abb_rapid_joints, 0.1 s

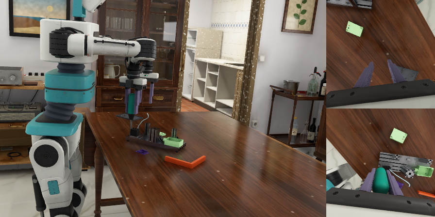R joints 90 -7 -101 95 -92 79 -138, 315 109 913, 0 1 -100, 87 -50 0, 37. L joints 77 79 -88 110 -96 81 -73, 389 401 908, 0 0 -100, -97 26 0, 50. Torso joints 409. Base. Camera 320 -1539 1292, 9 97 -21, 99 -8 7
T_ROB_R: MoveAbsJ [89.8,-6.7,-100.9,95.2,-91.9,78.6,-138.0], vmax, fine, tool0;
T_ROB_R: g_MoveTo 36.7;
T_ROB_L: MoveAbsJ [77.1,78.7,-87.8,110.4,-96.3,81.2,-72.7], vmax, fine, tool0;
T_ROB_L: g_MoveTo 50.5;
Set_torso [408.6];
Set_base [0.0,0.0,0.0];

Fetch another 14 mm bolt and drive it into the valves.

T_ROB_R: MoveAbsJ [89.5,-6.6,-101.2,95.2,-92.2,78.2,-138.0], vmax, fine, tool0;
T_ROB_R: g_MoveTo 0.4;
Set_base [-0.1,0.1,0.0];
